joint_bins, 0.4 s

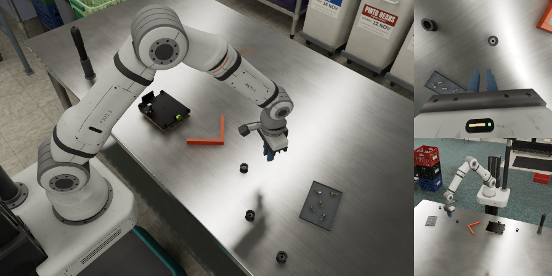R joints 30 37 100 1 41 -4, 548 -275 100, 4 -1 -100, 44 90 1, 14. Torso joints 460. Base. Camera -43 -594 923, 47 46 -75, 70 -72 -1

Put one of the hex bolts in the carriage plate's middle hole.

147 157 79 127 138 136 33 128 128 128 128
